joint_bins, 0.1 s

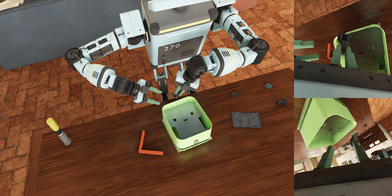R joints 81 83 -68 130 119 -42 -28, 386 -215 993, 18 79 -59, -86 42 30, 51. L joints 106 9 -81 99 95 -77 61, 387 -106 991, -18 -38 -91, 42 81 -42, 12. Torso joints 437. Base. Camera 1095 -323 1862, -64 5 -77, 23 97 -13

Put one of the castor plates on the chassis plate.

137 124 130 131 108 110 166 118 129 127 128 128 127 124 105 0 128 128 128 128
